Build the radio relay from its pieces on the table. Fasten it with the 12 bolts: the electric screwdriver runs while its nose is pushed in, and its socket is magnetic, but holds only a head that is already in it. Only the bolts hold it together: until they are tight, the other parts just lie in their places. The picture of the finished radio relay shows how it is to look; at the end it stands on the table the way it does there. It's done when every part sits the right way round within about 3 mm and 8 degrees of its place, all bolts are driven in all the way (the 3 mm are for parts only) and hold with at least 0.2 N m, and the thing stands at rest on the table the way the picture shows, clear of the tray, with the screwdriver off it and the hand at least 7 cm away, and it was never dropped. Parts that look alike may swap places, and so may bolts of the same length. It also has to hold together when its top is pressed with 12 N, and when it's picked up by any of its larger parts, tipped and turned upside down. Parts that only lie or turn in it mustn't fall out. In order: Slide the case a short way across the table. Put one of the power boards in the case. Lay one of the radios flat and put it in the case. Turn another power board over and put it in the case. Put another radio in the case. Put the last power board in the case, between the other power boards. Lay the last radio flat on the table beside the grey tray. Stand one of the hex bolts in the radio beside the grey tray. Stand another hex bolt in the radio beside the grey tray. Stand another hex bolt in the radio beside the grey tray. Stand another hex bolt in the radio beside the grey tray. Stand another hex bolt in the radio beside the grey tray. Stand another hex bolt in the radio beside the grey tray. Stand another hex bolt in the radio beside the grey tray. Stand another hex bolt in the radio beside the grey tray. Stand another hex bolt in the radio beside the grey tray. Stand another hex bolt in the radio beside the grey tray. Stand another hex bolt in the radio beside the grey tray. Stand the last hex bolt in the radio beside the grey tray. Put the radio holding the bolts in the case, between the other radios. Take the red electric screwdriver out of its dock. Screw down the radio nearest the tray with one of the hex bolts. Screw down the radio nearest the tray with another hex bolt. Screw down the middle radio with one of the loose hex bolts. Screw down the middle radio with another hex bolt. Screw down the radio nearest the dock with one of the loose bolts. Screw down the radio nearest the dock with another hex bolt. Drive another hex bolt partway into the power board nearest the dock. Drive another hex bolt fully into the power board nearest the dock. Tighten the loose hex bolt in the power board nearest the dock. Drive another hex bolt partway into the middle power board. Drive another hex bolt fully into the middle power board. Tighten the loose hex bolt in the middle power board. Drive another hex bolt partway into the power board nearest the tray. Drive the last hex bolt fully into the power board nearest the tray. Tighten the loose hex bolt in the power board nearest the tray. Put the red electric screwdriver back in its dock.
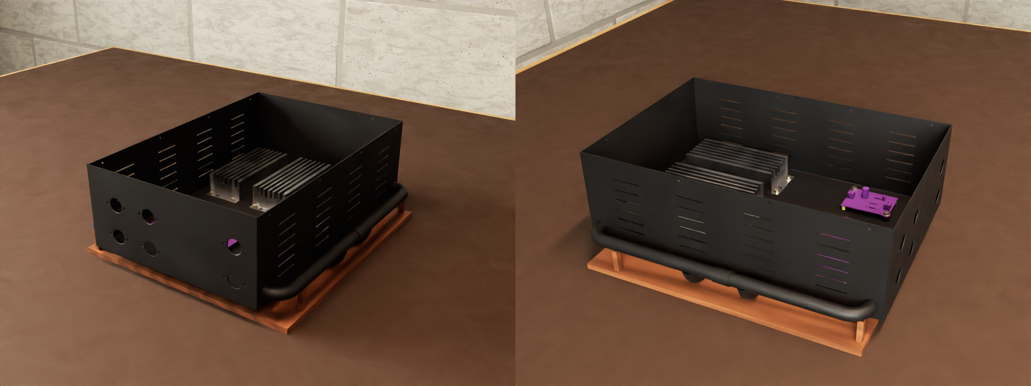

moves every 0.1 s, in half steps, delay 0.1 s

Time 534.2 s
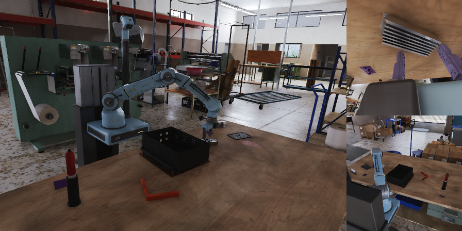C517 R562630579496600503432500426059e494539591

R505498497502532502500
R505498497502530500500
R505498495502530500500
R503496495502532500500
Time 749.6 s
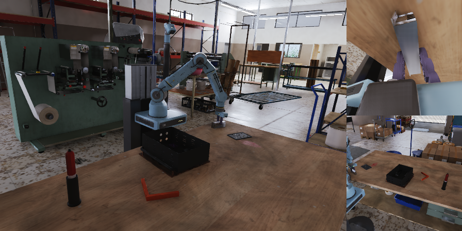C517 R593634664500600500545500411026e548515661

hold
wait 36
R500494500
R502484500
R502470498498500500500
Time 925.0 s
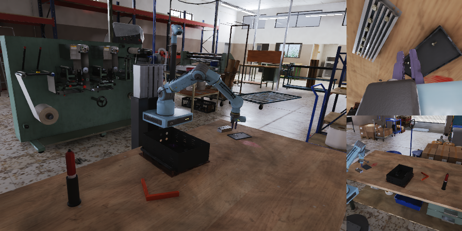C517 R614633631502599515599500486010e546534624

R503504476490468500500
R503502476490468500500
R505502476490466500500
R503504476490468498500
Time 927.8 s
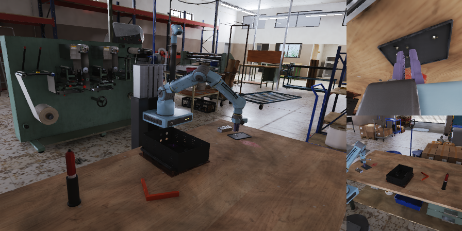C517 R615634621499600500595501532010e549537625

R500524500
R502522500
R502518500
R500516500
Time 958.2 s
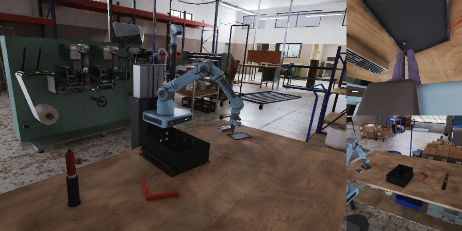C517 R608635621491600498519500402006e558527644

R483490544493474523500
R481490543494474521500
R481492543492476521500
R480492541490476520500
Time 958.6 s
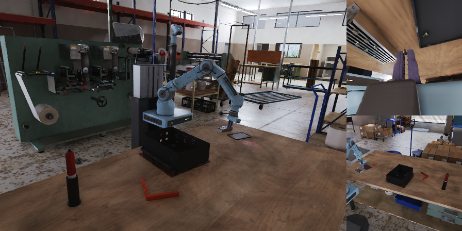C517 R604633631476597490538500408006e562525653

R482492537490478518500
R488494530493482515500
R492500521494488511500
R496510509497494505500
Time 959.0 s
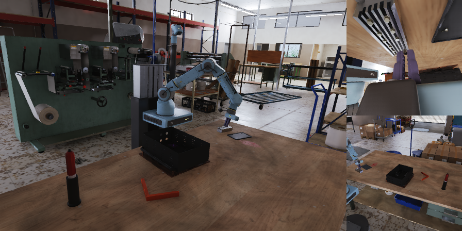C517 R601631639466592479553500415006e565524663

R499514504
R502512500
R502506502
hold
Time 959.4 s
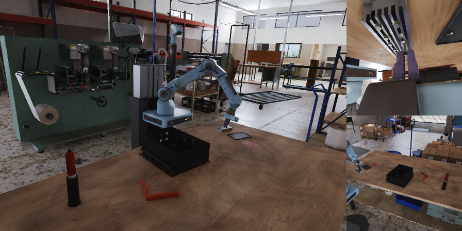C517 R600633640464590477555500416006e567525664

R500502500
hold
hold
hold
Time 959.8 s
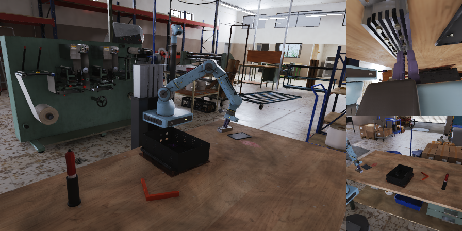C517 R600634640464590477555500416006e567525664

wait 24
R500500500500500500514
R500500500500500500504
hold
hold
R500496500
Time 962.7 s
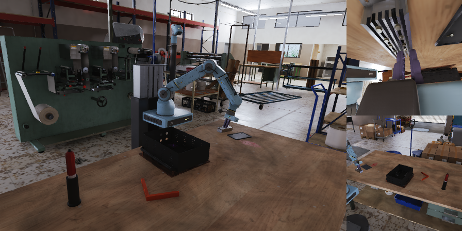C517 R600634640464590477555500416010e567525664

R500486502
R500482500500504498500
R505488493503514495500
R509496484506524491500
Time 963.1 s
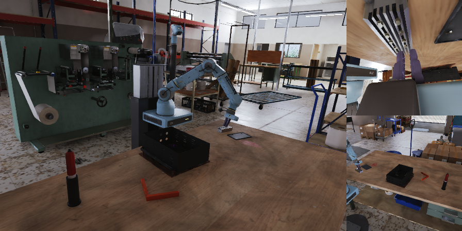C517 R600631640465591477554500416010e566524664

R513502478506530489500
R513504478505532487500
R515506476505532485500
R515506476505532485500
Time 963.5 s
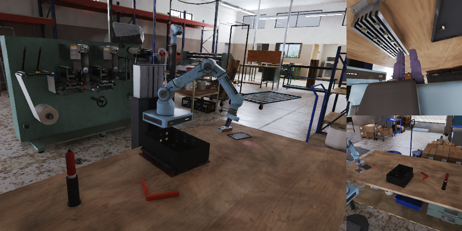C517 R603631636468594488535500406010e564525658

R515506476503532486500
R515504476503532486500
R515504476501532484500
R517504475501534484500
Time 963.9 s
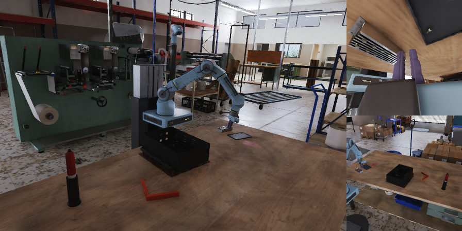C517 R606632631477597497512500401010e562526653

R517502477499534485500
R515502475499532485500
R517502475497532485500
R517504475497530485500
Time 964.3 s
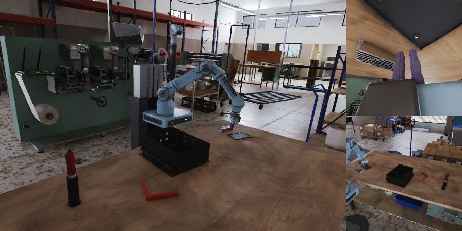C517 R610633626488599501486500401010e561527649

R515504478496528487500
R510502482498522489500
R506500489497514493500
R503500495498508498500
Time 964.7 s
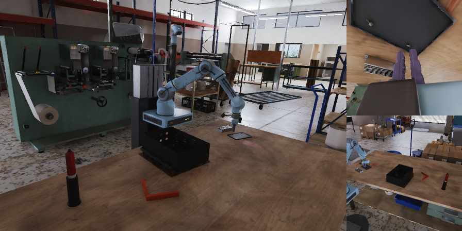C517 R613634621498600501466500406010e560527647

hold
hold
hold
hold
hold
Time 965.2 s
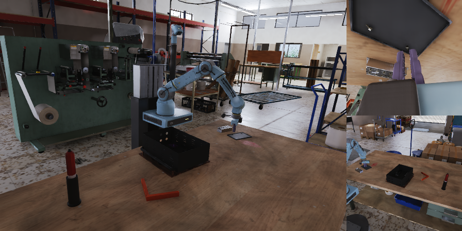C517 R613634620499600500463500407010e560527647

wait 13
R500502500
R500508500
R500514498500498498500
R500520498500496498500
R498524498500496500500
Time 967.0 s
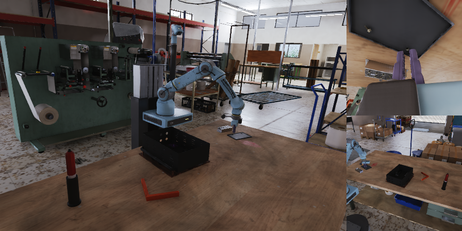C517 R613636620500600500464500407010e560528647

R500520498
R500514500
R500510500
R500508500500498500500
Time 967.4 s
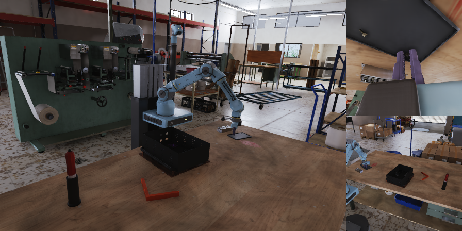C517 R613640620500600500465500406010e562531645

hold
R500500500500500500497
R500500500
hold
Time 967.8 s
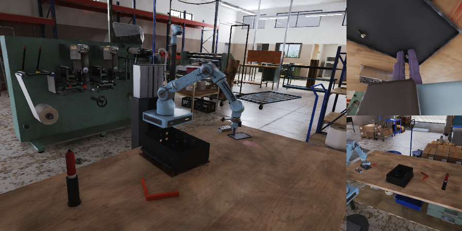C517 R613641620500600500466500406007e562531645

R500500500500500500497
hold
hold
hold
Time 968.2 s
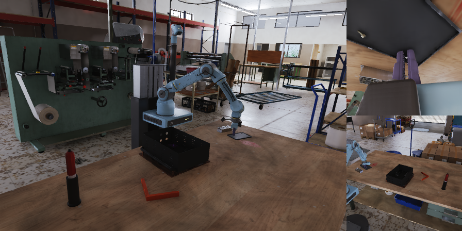C517 R613641620500600500466500406006e562531645

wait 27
R498496500
R498486500
R497476504498496498500
R492474511497486493500
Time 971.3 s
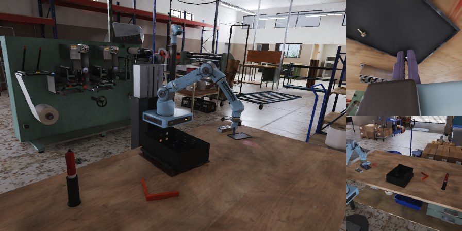C517 R613639620500600500466500406006e561530645

R489480516496478489500
R485488522496472487500
R485492524499468485500
R483492523499468485500
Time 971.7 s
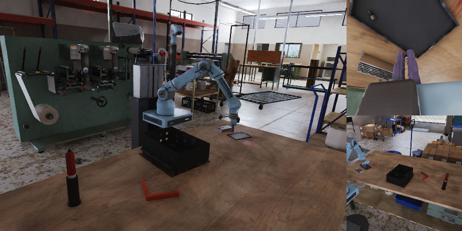C517 R611635623507600498480500402006e557524646

R481492523499468484500
R485492524499468484500
R484494521501468484500
R483496523503468486500
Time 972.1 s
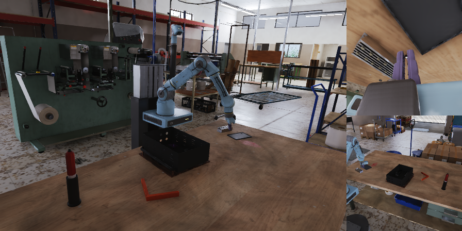C517 R607633628519598501505500400006e549519642

R481496525503468484500
R483494525505468485500
R483494523505468485500
R485494524505466485500
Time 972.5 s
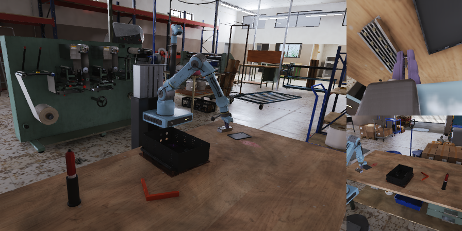C517 R603632634529595509529500404006e540518635

R485494524507470487500
R488496520506474489500
R491502516505482493500
R494510509503490496500
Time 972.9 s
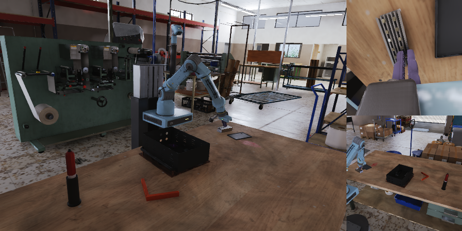C517 R600631639535592520550500413006e531520625

R497514504
R498512500
R500506500
hold
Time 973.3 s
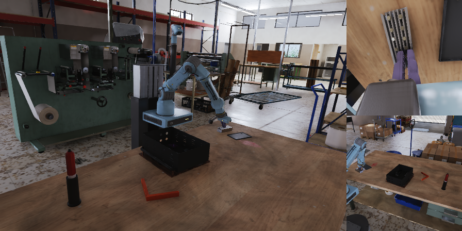C517 R600633640536591522554500416006e531523622

hold
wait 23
R500500500500500500504
hold
hold
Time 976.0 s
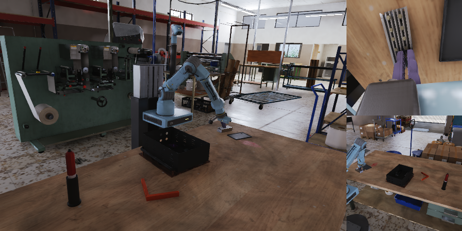C517 R600634640536591522554500416006e531523622

hold
hold
R500496500
R500486502
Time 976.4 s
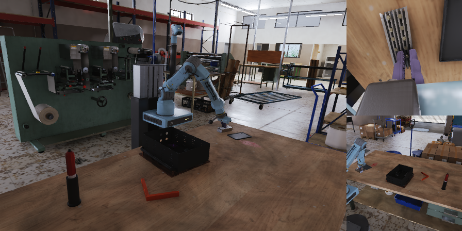C517 R600633640536591522554500416010e531523622

R509484498497504504500
R527490489494510509500
R546500483493516515500
R557504479490522520500
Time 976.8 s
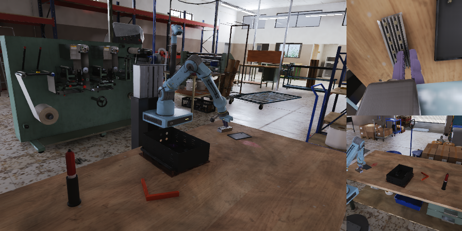C517 R603631638532593518549500413010e533521626

R562506478489524522500
R561506480489524522500
R562506478491524523500
R563506480491522523500
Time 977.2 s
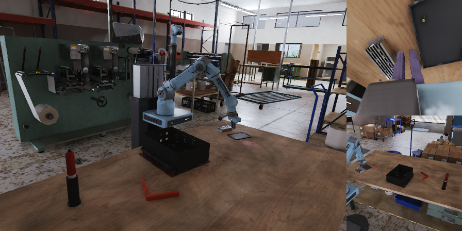C517 R617632634518598507533501406010e549523638

R557506481493520523500
R548506485494518519500
R535504487495516515500
R522504492498510510500
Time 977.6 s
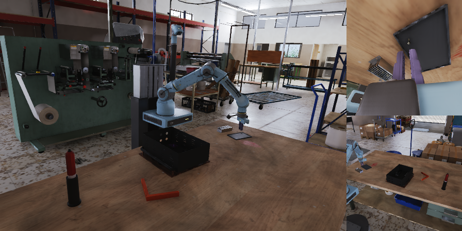C517 R628634630504600501518500402010e562532645

R511502496499504504500
hold
hold
hold
hold
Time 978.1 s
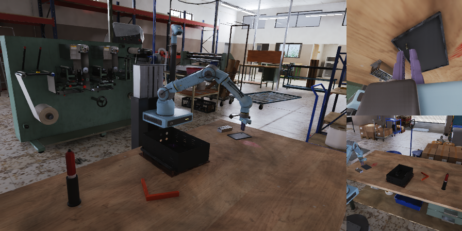C517 R630634629501600500515500401010e566535647

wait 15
R500506500500502502500
R500514498500504502500
R500520498500506500500
R500522500500506500500
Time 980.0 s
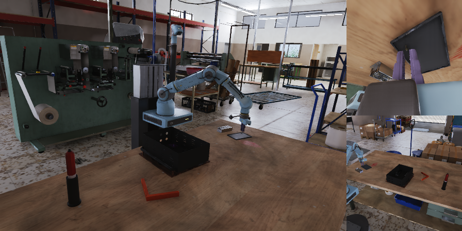C517 R630636629500600500513500401010e567537647

R500520500500504502500
R502516500500502500500
R500512500
R498510500
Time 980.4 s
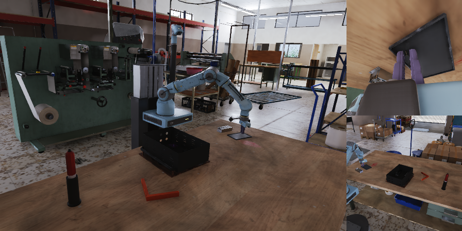C517 R630640629500600500510500401010e568539647

hold
R500500500500500500497
hold
hold
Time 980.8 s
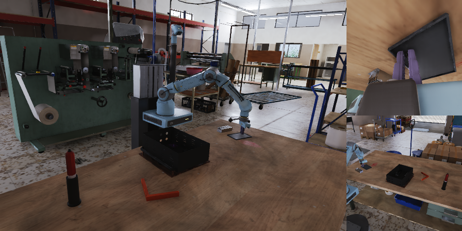C517 R630641629500600500510500401007e568540647

R500500500500500500497
hold
hold
hold
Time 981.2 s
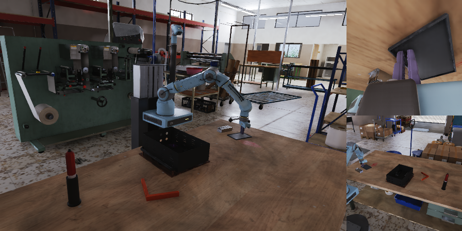C517 R630641629500600500510500401006e568540647

hold
hold
Re506498509
hold
hold
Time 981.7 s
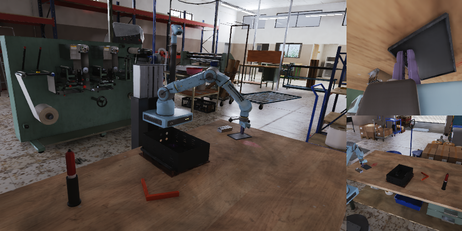C517 R630641629499600500510500401006e569540647

hold
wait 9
R500496500
R500486500
R493478503499498504500
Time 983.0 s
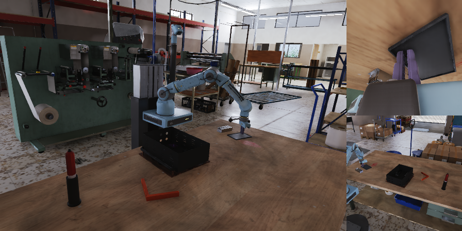C517 R630640629500600500510500401006e569539648

R472474507498490510500
R453478511499482516500
R436482514496476522500
R430490515493474525500
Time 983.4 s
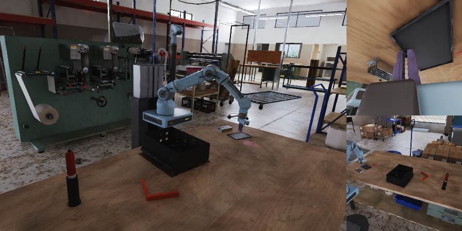C517 R624635630493600499518500402006e567534650

R427492518493472525500
R425492518493472525500
R427490516491472525500
R432488515489474522500
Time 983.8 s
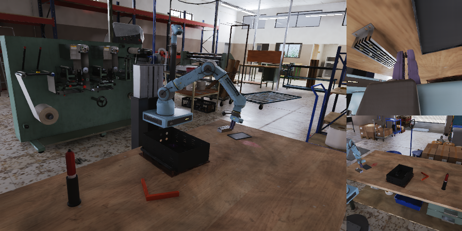C517 R609633633476597490537500407006e565527655

R438490514490478520500
R453494511491482515500
R475506505494488509500
R489514502
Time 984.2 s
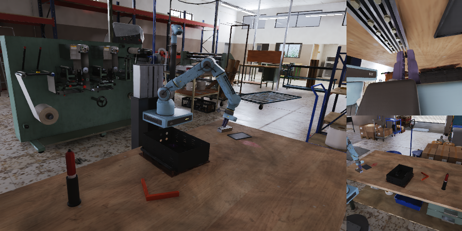C517 R596631636465591479552500415006e563522662

R498514502
R500508502
hold
hold
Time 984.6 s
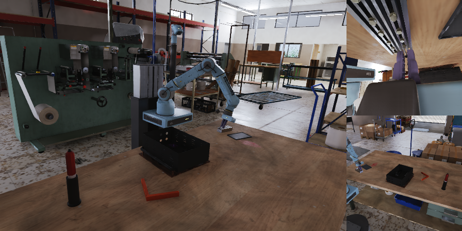C517 R594634637464591477554500416006e564523662

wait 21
R500500500500500500504
hold
hold
hold
